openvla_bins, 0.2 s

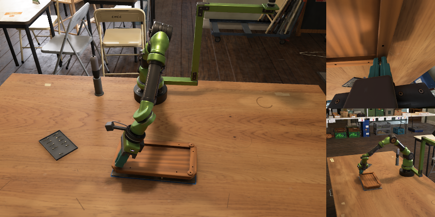R -156 193 1003, -44 77 46, 15 57 -81, 6. Camera 830, 1 -79 -61

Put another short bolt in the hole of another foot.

128 129 127 128 128 128 1
